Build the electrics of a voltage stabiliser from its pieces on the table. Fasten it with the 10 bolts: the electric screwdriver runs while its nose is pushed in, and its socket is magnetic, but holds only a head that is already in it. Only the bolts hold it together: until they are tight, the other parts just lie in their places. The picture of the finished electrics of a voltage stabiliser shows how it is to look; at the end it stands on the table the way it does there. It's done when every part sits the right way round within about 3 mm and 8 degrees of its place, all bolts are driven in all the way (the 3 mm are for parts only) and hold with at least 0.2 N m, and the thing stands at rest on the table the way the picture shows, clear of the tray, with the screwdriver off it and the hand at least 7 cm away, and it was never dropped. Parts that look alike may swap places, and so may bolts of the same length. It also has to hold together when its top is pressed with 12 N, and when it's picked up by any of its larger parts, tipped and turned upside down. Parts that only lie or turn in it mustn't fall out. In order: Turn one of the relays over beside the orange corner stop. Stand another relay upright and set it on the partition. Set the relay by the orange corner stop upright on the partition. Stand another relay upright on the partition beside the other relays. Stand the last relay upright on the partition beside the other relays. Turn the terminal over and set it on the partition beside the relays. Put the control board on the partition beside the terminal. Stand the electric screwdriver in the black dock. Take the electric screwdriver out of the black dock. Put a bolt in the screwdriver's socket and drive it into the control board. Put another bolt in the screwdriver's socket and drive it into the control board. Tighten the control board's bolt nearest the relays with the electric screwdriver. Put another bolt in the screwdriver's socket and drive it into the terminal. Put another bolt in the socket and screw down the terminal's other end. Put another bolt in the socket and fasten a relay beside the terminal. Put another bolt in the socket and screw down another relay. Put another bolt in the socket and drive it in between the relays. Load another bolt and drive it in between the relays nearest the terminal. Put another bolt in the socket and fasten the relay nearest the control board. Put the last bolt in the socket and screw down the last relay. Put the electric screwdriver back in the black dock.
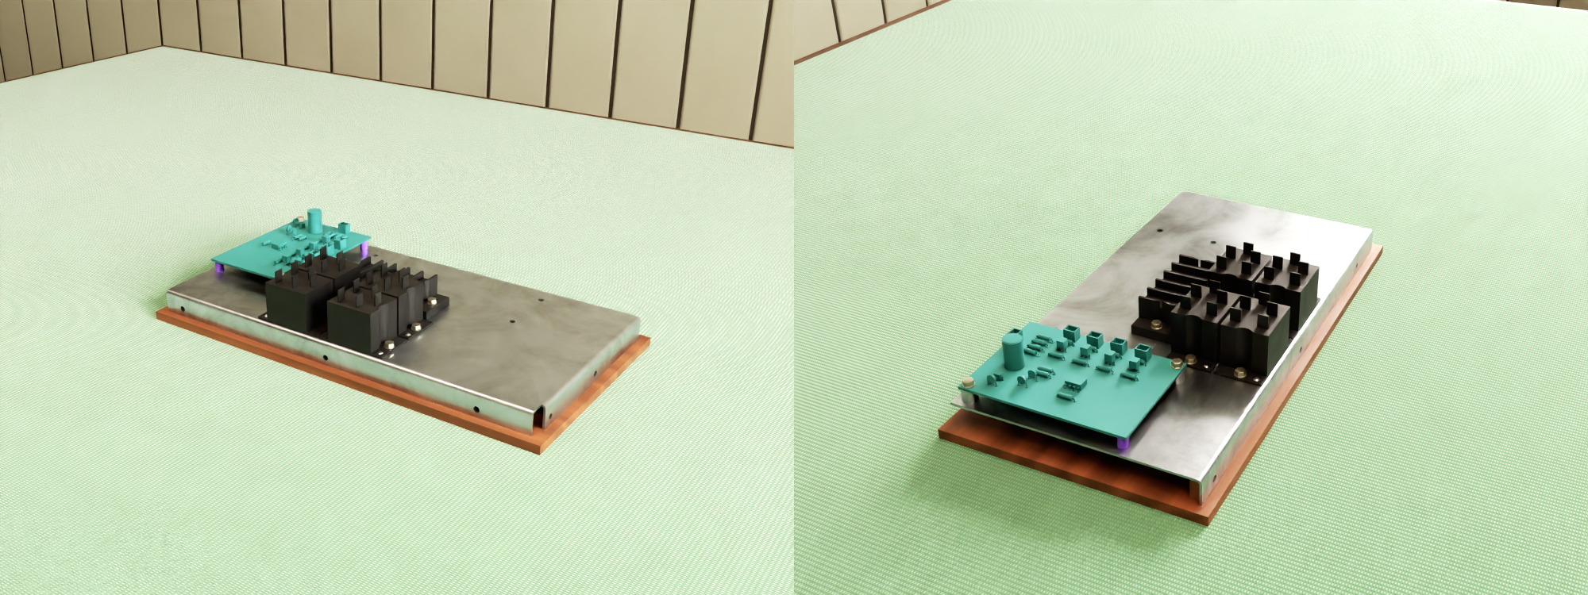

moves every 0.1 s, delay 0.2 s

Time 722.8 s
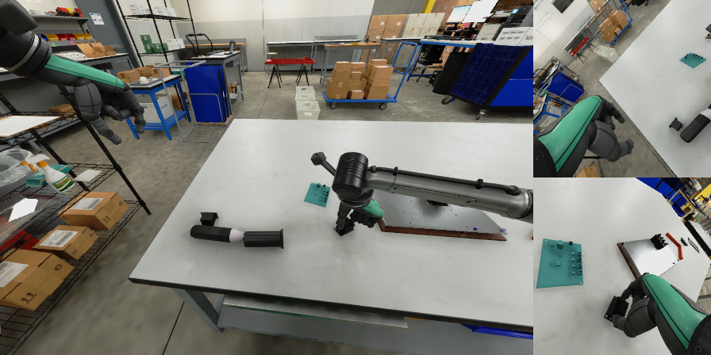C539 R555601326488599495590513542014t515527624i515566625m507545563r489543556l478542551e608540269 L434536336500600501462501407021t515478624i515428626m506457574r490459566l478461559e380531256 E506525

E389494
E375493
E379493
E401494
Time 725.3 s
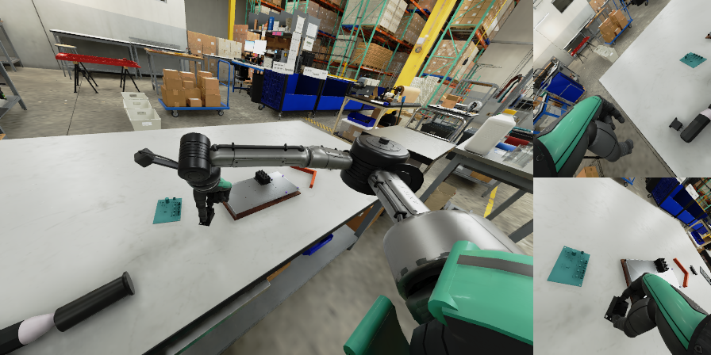C534 R478589339499599487506513599014t515527624i515566625m507545563r489543556l478542551e563533328 L380536260500600501535501406021t515478624i515428626m506457574r490459566l478461559e394532164 E462522

R509497516500482500500
R509497516501481501500
R509497516501481501500
R509497516500481500500
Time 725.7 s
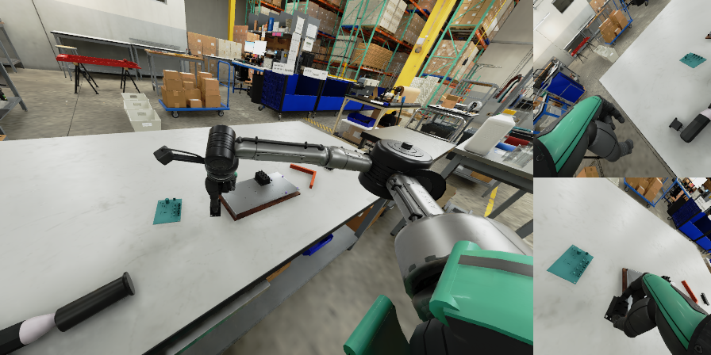C534 R482587344503599487483514598014t515527624i515566625m507545563r489543556l478542551e572534326 L380536260500600501535501406021t515478624i515428626m506457574r490459566l478461559e394532165 E462522

R508497515500481500500
R508497515500481500500
R508497515500482500500
R508497515500482501500i502484495
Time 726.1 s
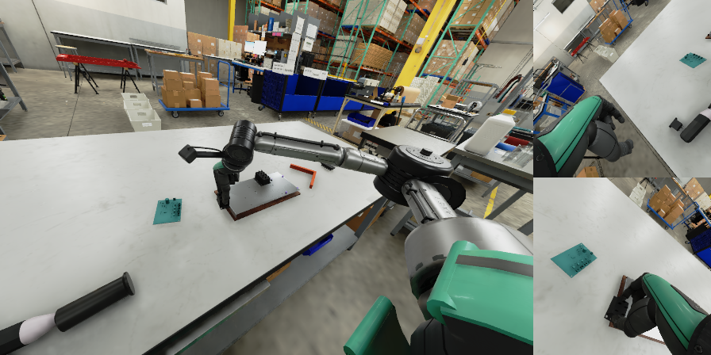C534 R486586351506599488457513589014t515527624i515566625m507545563r489543556l478542551e580534323 L380536260500600501535501406021t515478624i515428626m506457574r490459566l478461559e394532165 E462522

R508496514501481501500
R508496514501481500500i503484495
R508497515500481500500
R508498515500481500500e503497498
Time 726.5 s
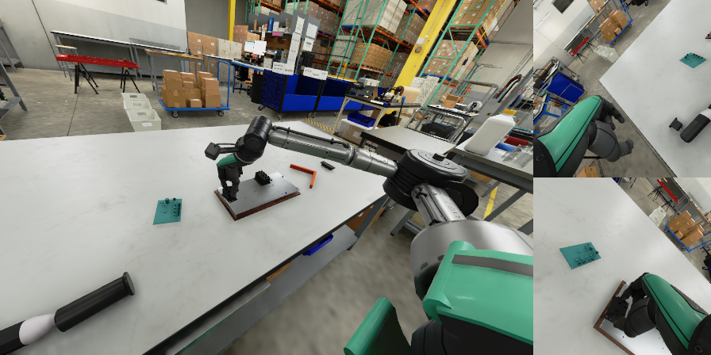C534 R490585358509599491432513572014t515527624i515566625m507545563r489543556l478542551e584535321 L380536260500600501535501406021t515478624i515428626m506457574r490459566l478461559e394532165 E462522

R509497514500481501500
R509496514500481501500
R509498514500481500500
R507498514501481500500
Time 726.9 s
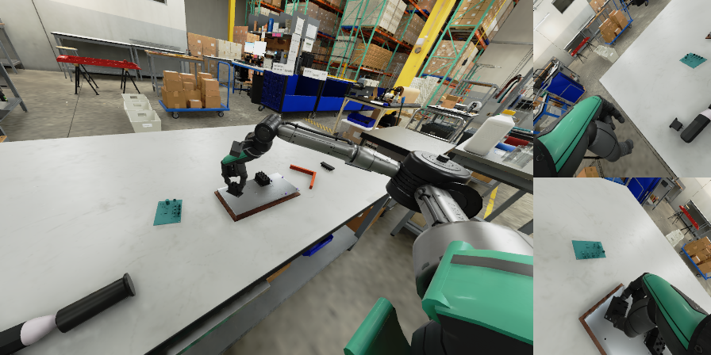C534 R493584364511599494414513550013t515527624i516566625m507545563r489543556l478542551e585535321 L380537260500600501535501406021t515478624i515428626m506457574r490459566l478461559e394532165 E462522

R507498514501482500500
R508497515500481500500
R509498515500481500500
R509498515500481500500
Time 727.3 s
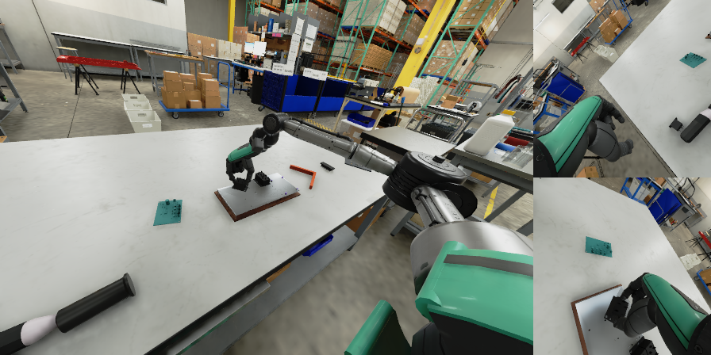C534 R497584371512599497404512525013t515527624i516566625m507545563r489543556l478542551e584536322 L380537260500600501535501406021t515478624i515428626m506457574r490459566l478461559e394532164 E462522

R509498515500481500500
R509496516500481500500
R510496516501481499500
R510496516501481500500t502515496
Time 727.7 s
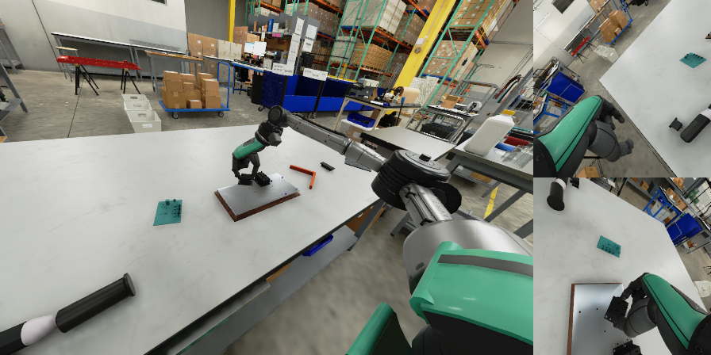C534 R500583376512599500401512501013t515527624i516566625m507545563r489543556l478542551e578537324 L380537260500600501535501406021t515478624i515428626m506457574r490459566l478461559e394532165 E462522

R511499517500481500500
R511502517500482500500e473497507
R509508516500482500500
R507514513501481500500
